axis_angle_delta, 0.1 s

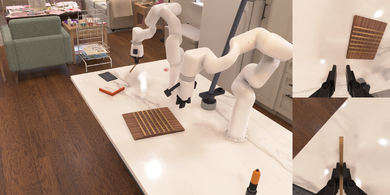R 170 -754 836, 0 0 -100, -74 68 0, 6. L 411 253 1032, 0 -19 -98, 0 -98 19, 22. Camera 1141 1253 1740, -41 -77 -49, -89 46 2

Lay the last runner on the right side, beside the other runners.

right position: 0.5 1.7 2.9; rotation: 0.82 0.22 -0.53 1.9; gripper: 0.0
left position: 2.0 -4.4 0.8; rotation: -1.00 0.01 0.00 8.5
